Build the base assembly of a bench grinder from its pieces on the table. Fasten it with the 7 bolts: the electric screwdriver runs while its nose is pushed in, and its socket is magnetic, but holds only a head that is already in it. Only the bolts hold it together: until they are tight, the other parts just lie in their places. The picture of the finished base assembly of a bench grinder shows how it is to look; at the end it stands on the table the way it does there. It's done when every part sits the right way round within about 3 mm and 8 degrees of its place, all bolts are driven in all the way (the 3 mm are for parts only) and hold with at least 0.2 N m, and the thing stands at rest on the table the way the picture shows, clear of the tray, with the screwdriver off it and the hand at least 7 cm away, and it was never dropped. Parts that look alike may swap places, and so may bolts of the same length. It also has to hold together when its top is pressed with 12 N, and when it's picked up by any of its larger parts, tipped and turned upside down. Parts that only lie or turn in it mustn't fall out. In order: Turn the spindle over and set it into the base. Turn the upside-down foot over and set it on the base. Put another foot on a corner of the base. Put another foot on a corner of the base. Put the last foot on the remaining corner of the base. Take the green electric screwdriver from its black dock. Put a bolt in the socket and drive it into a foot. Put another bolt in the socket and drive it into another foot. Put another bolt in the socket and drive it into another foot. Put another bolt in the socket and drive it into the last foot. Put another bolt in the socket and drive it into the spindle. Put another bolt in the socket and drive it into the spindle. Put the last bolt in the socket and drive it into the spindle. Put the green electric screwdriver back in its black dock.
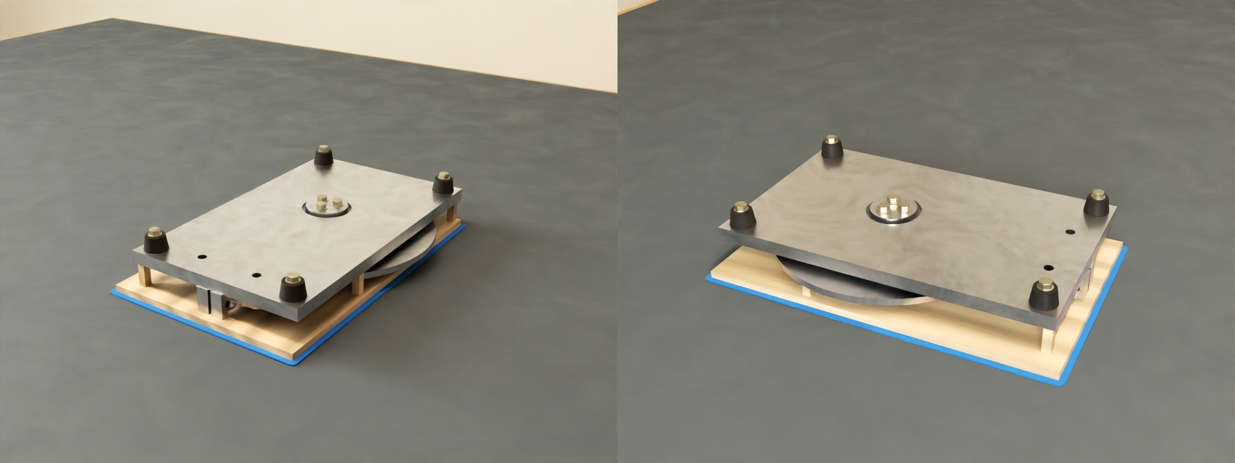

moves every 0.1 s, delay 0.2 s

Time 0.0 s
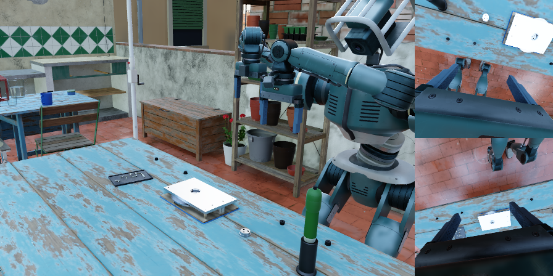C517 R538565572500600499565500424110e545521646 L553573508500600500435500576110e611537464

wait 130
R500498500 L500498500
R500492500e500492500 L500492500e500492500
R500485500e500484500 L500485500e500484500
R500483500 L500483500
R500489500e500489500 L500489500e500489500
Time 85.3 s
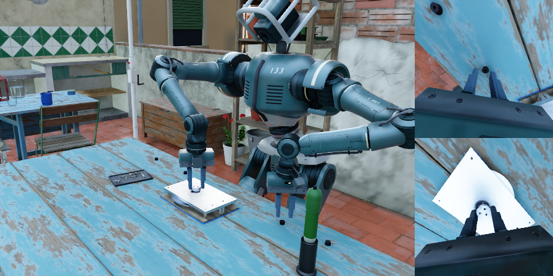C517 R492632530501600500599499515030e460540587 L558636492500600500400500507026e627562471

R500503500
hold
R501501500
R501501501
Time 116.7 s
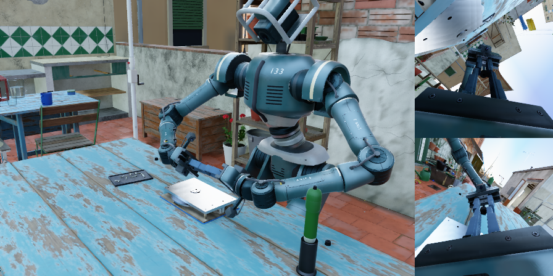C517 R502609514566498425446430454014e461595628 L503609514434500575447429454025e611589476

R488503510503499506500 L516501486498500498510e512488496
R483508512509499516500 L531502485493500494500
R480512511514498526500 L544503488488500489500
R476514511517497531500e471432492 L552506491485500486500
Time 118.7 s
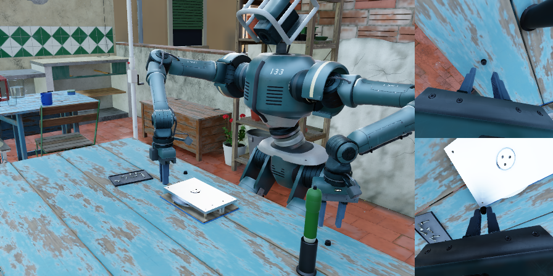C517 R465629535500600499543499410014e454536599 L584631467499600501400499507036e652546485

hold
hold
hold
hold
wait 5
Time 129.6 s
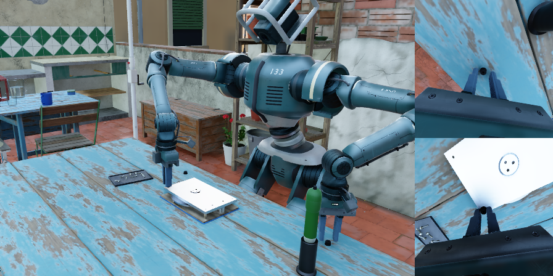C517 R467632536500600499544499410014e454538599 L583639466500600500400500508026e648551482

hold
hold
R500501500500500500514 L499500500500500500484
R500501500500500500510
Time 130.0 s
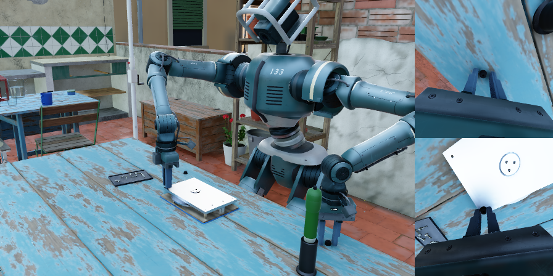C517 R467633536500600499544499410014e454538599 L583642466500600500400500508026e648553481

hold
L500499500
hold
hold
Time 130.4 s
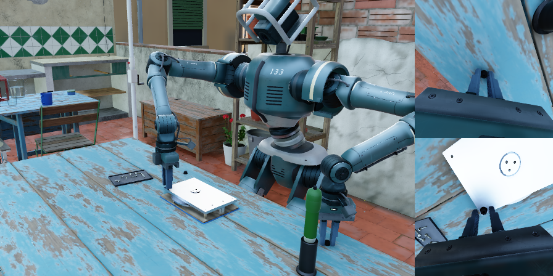C517 R467633536500600499544499410024e454538599 L583642466500600500400500508016e647553481

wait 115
R500495500 L500495500
R500488500500501500512 L500488500
R502484508500508500500 L493480502500499500500
R506484521501519500500e493491521 L483476505500498500500
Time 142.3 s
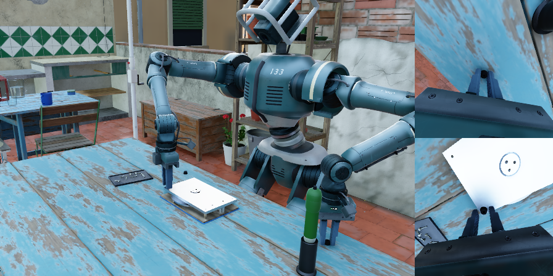C517 R467633536500600499544499410024e454538599 L583642466500600500400500508015e648552481

R507490533501529500500 L469480509500497500500
R509498541500535500500e488501535 L459489513500496500500
R509503544500538500500 L453494515500496500500
R509504545500539499500e490507539 L452494514500496500500e463527481
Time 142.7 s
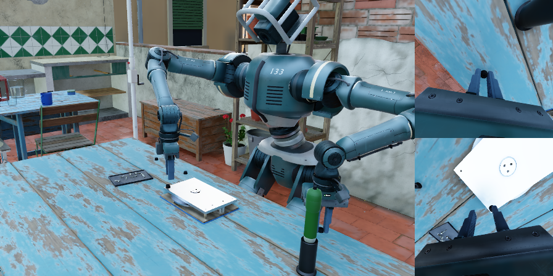C517 R469627542500600500526500403036e452534607 L578634468500600500400500506015e646554480

R509504544500540499500e491513542 L453495514500496500500
R510504543500540500500 L453496515500496500500
R510504544501539500500e497517543 L453497517499496500500
R509503543501539500500 L454496516499496501500
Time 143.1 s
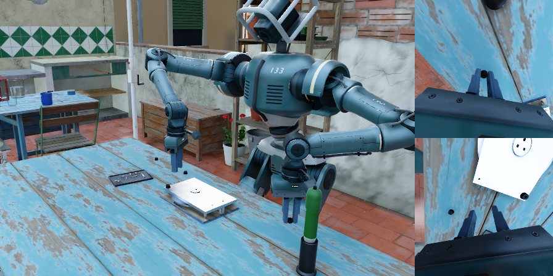C517 R474628563500600499464499407036e448537624 L556630475500600500400500499015e630565473

R508506540500536500500 L453494516500496501500e452515493
R508509533500531500500e504520537 L453493515500496500500
R505514522501520499500 L454495514500496500500e450510499
R501516510501509500500e501515508 L454495513500496500500
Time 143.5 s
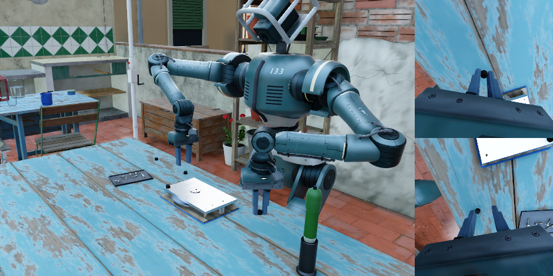C517 R478629581499600499419499441036e449543642 L536628483500600500400500493015e610574469

R500512502 L454495513500496501500e452503505
L454496515500496501500
L457497514500496501500
L463503514500496500500
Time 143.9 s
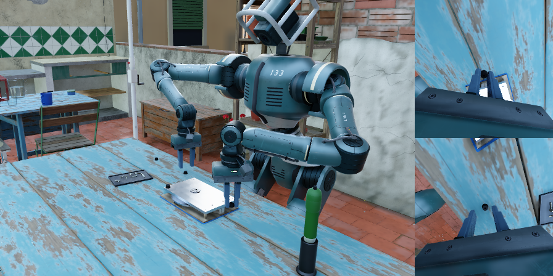C517 R480635587500600500410500457036e449549648 L517626490500600500401500487015e588579470

L475509510
L489514505
L498513501
hold
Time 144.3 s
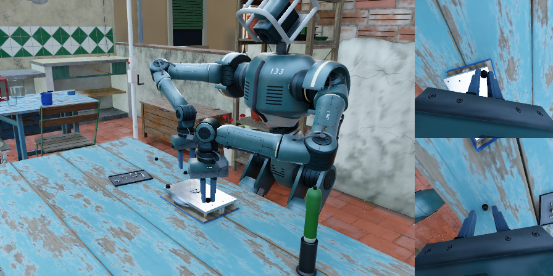C517 R480636587499600500410500457036e449549647 L501627496501600500402501482015e573579475

hold
hold
hold
hold
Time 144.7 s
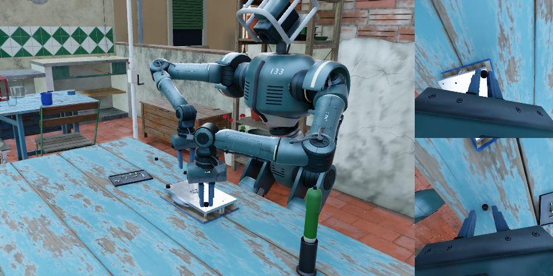C517 R480635587499600500410500457036e449549647 L500630496500600500402500482015e573581476

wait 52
R500500500500500500490
R499503500 L499502503
R497507501 L499505506
R497510501 L499506506
R499510501 L499505503
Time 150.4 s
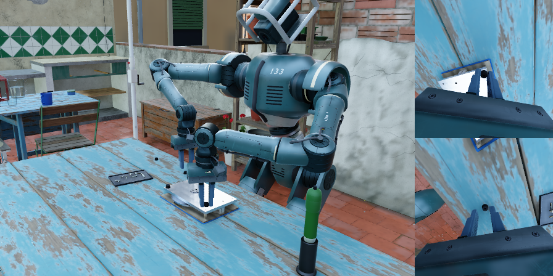C517 R480636587499600500410500457026e449549647 L500631497500600500402500482015e572581476

R500510501 L499505501
R500509501 L500506500
R501506501 L500504500
R501503500
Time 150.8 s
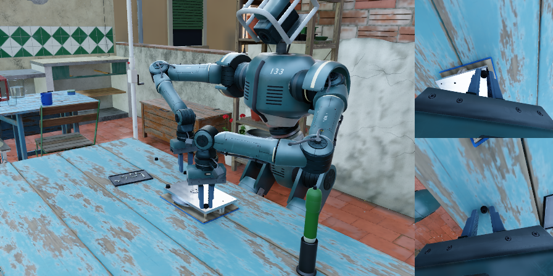C517 R479640587499600500410500457026e449551647 L500633498500600500402500482015e572582477

hold
hold
R500500500500500499483 L500500500500500500514
L500500500500500500509
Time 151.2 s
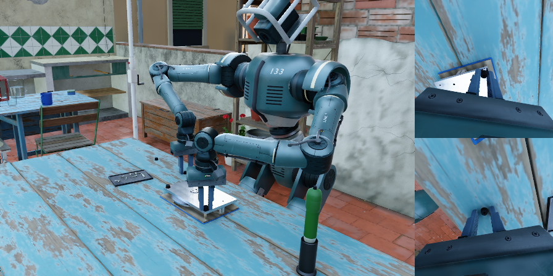C517 R479642587499600500410500457026e449552646 L500634498500600500402500482015e572582477

hold
hold
hold
hold
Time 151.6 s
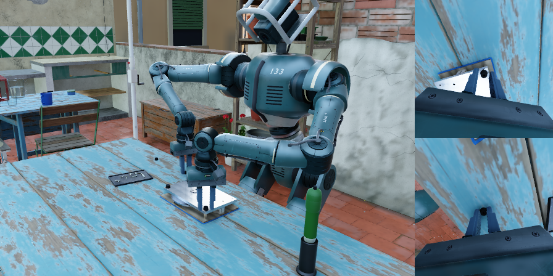C517 R479642587500600500410500457015e449552647 L500634498500600500402500482024e572582477

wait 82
R500495500 L500496500
R500488499 L501489499
R501481494500496500500 L506481494500497500500
R503476487500490500500 L514477489500492500500
R506477475500482500500 L524480484500487500500
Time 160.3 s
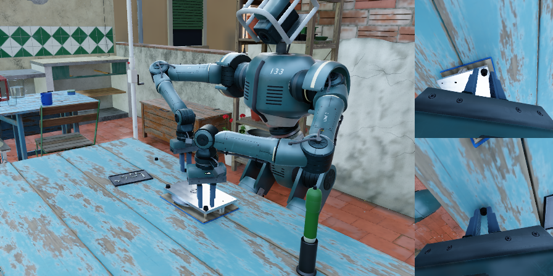C517 R479638587500600500410500456015e449551647 L501631498500600500402500481024e572581477

R510482464500474500500 L532485479500483500500
R512486457500469500500 L538489477500481499500
R512487456500468500500 L540489476500481500500
R511491459500470500500 L540488476500481500500
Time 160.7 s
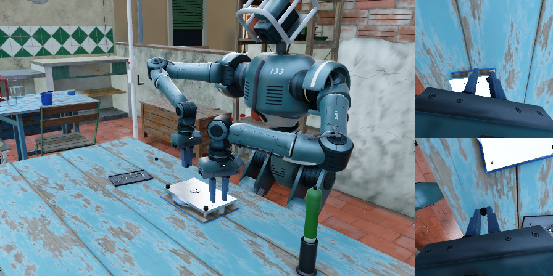C517 R481630577500600500424500435015e448546638 L509624491500600500406499465024e582578472

R511496463499473500500 L539488476500480499500
R509503473499481500500 L538489477500481499500
R504509487499491500500 L536490478500483500500
R501510497e501502494 L529492482500486500500
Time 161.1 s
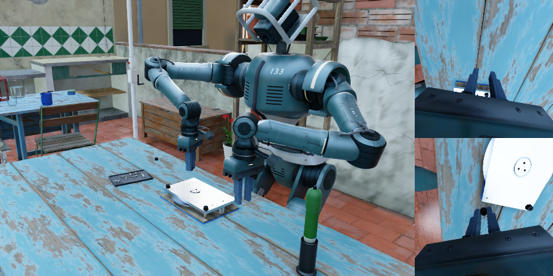C517 R486627558500600500463500407015e448544618 L528618479500600499423500436024e599574468

R500506500500500500500 L520494487500490500500e519495502
L510497493501494500500
L504499497
hold
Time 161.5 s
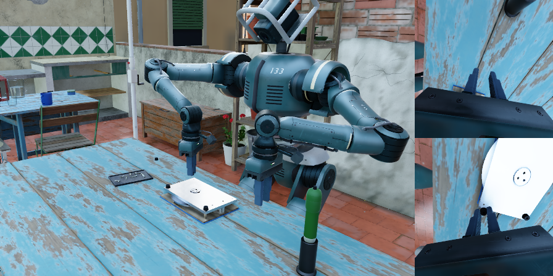C517 R486630556500600500467500406015e449545614 L539615472499600500436499423024e613570468

L500500500
hold
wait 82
R501502499
R504505498
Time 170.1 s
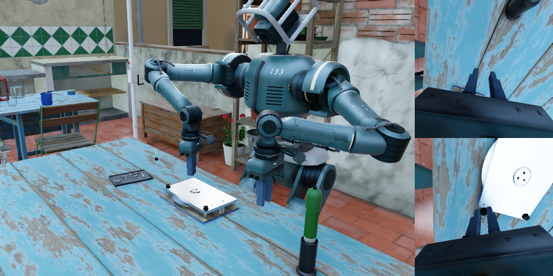C517 R486630556500600500467500406015e449546614 L539615472500600500437500423024e614570468

R505507498
R504506498
R501505499
R500504499
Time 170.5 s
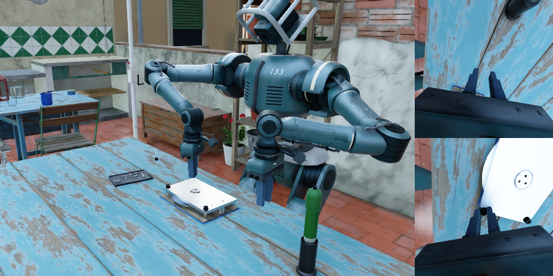C517 R488632555500600500466500406015e449547612 L539615472500600500437500423024e614570468

R500503499
R500502500500500500514
R500501500500500500509
hold
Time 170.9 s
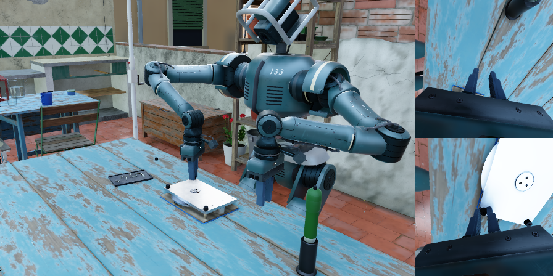C517 R488633555500600500467500406015e449548611 L539615472500600500437500423024e614570468

hold
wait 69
R500495500
R500487500500500500512
R494483508500499500500
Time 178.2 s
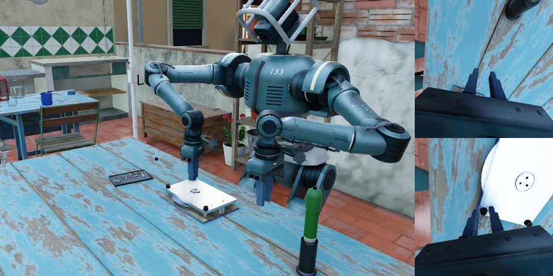C517 R488633555500600500467500406024e449548611 L539615472500600500437500423024e614570468

R486484520500498500500
R479490531500496500500e494489540
R475497538500495500500
R473502542500495500500
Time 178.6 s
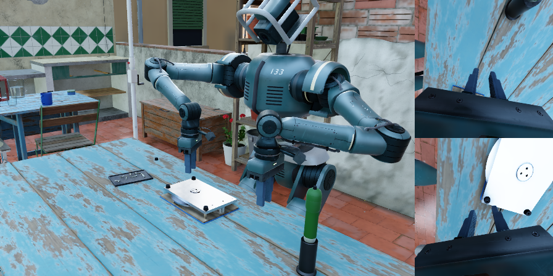C517 R484627560500600500468500405036e448545618 L539615472500600500437500423024e614570468

R471504544501496500500
R471502543501496500500
R472500543500495500500
R472500543500495500500
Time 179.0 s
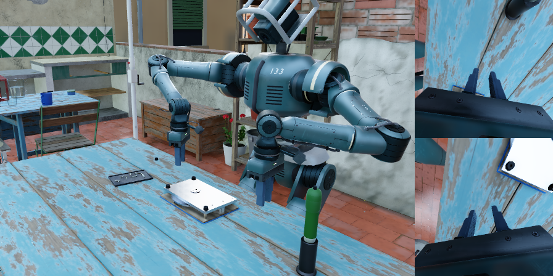C517 R473628579500600500475500403036e448544641 L539615472500600500437500423024e614570468

R472501544501495500500
R471502543501495501500
R471503542501496501500
R471502541500496500500
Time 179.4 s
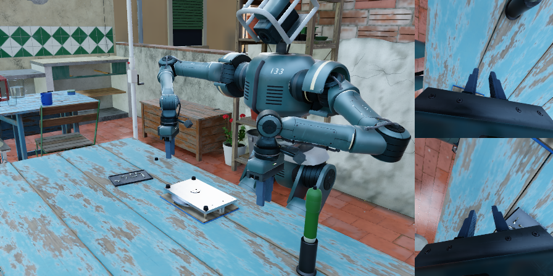C517 R462628598500600500482500402036e457547666 L539615472500600500437500423024e614570468

R471501541500495500500
R474503539500495500500
R478507536501496500500
R485512525
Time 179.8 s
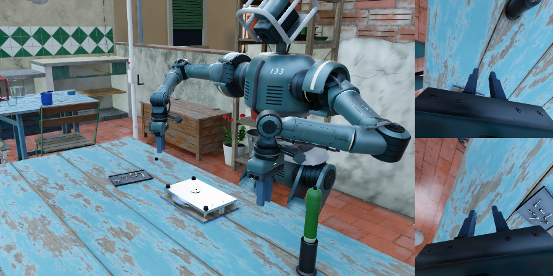C517 R450628616500600499489499401036e470552684 L539615472500600500437500423024e614570468

R494516511501499501500
R499513502
R500506499
hold
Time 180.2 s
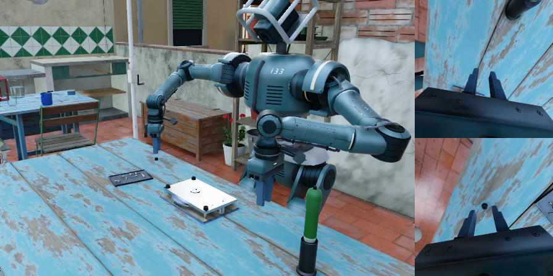C517 R446634625500600500492500400036e476553689 L539615472500600500437500423024e614570468

hold
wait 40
R500502500500500500490
R498507500
R498511500
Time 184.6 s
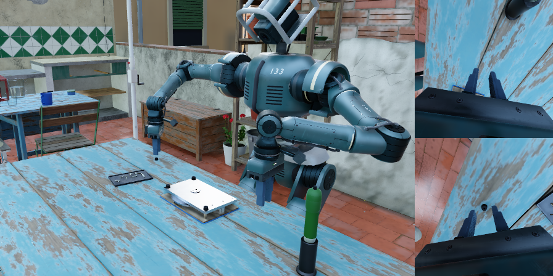C517 R446635624500600500492500400036e475553688 L539615472500600500437500423024e614570468

R498512500
R500511500
R500510500
R500508500
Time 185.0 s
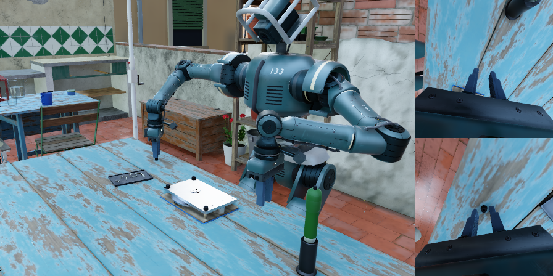C517 R445638624500600500492500400026e473553687 L539615472500600500437500423024e614570468

hold
hold
R500500500499500500484
hold
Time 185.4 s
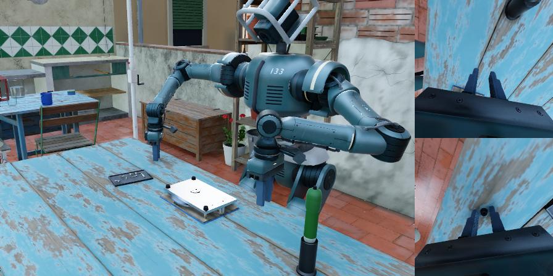C517 R445642624500600500492500400026e472553686 L539615472500600500437500423024e614570468

hold
hold
hold
hold
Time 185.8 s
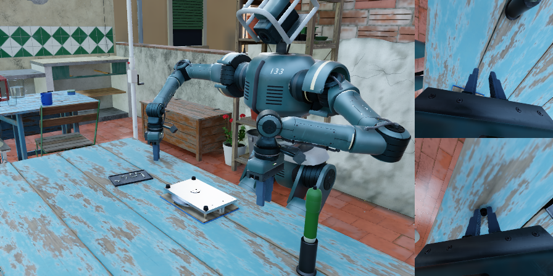C517 R445642624500600499492499400015e472553686 L539615472500600500437500423024e614570468

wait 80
R500499500 L500499500500500500534
R500492499 L501493499500502500500
R501484498 L502485497500504500500
R507478490501501500500 L504471493500507500500
R514475479501502500500 L507460489500510500500
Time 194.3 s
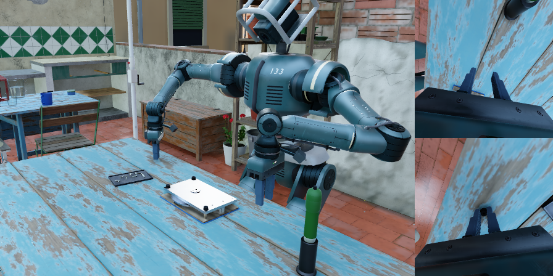C517 R445639624500600499492499400015e473553686 L540613471500600500435500424040e614570468

R521477468500503500500 L508452486500512499500e501476496
R526482462500504499500e479494477 L508449486500513499500e501468495
R528486458500504500500 L508449487500513500500e503465496
R528487458500504500500 L509451487500513500500e504467498
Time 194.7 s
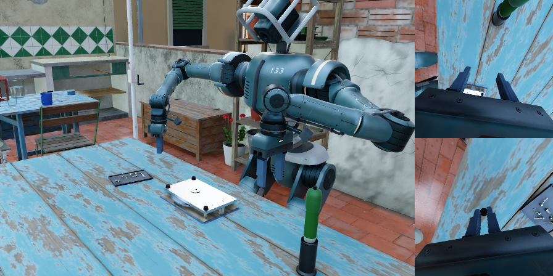C517 R451630614499600500489500401015e470551684 L542595466500600500424500435058e614563467

R529488457500504500500 L511451487500514500500e504467500
R530491456499504499500e475494453 L513452486500516500500e504468502
R531495457499504499500 L515454483500519500500e505470503
R532496458500504499500 L517456481500523500500e505472505
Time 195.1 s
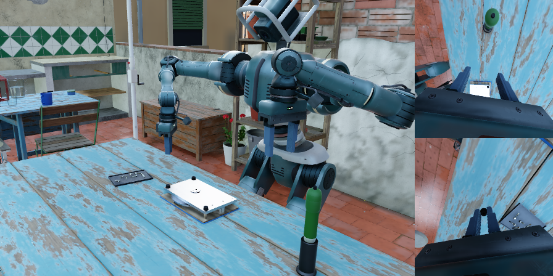C517 R463624595499600501483501402015e458547669 L546573461500600500412500452058e615548466

R532496458500503500500 L518475475500529500500e510476506
R533499461500503500500 L520503469499533500500
R533499459499503500500 L520524469499533500500
R533501458 L520538473500529499500
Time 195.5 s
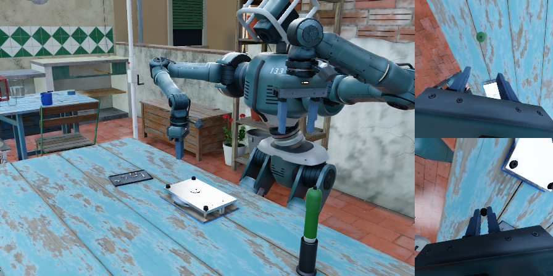C517 R476623577500600501478501403015e449546646 L553560451500600500401500487058e618537468

R534501457499502500500 L516540479500523500500
R535500457499503500500 L512538484499518500500
R535500457e514502443 L508532491499512500500
R533501458500502499500 L504525496
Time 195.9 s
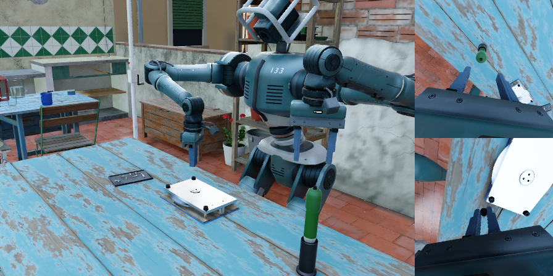C517 R490623558499600500474500403015e447548620 L560575440500600500403500526058e625542469

R532501458500502500500 L501514499
R532502459499502500500 L500505500
R531502459499502500500
R530503459499503500500
